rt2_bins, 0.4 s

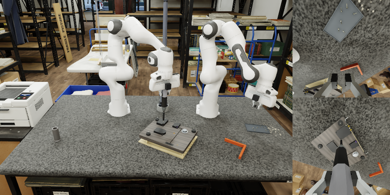R 337 -12 303, 1 1 -100, -42 91 0, 32. L 294 604 198, 9 -15 -99, 87 49 0, 13. Camera 1585 -91 879, -90 -3 -44, -3 100 0

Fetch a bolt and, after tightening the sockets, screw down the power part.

0 128 128 128 128 128 128 184 113 141 65 150 141 146 212
